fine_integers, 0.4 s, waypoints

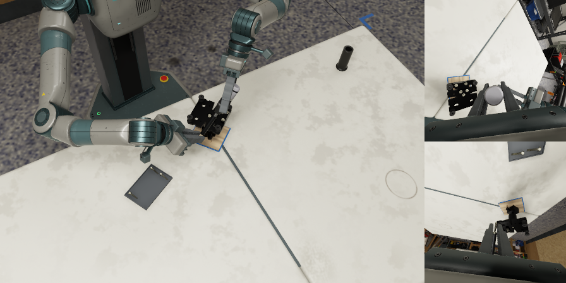R 701 -110 952, 0 69 -72, -100 0 0, 12. L 708 -12 1046, 29 -46 -84, 54 -65 54, 33. Base. Camera 1322 -527 2128, -42 32 -85, 59 81 1
70092,-10971,95176,-17792,17737,7110,1177,70756,-1235,104565,24310,8450,1648,3279,0,0,0

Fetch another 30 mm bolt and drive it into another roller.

69209,-17325,90783,-21733,14706,4723,1177,67556,2996,107069,27755,4095,3898,1770,4,-1,-3
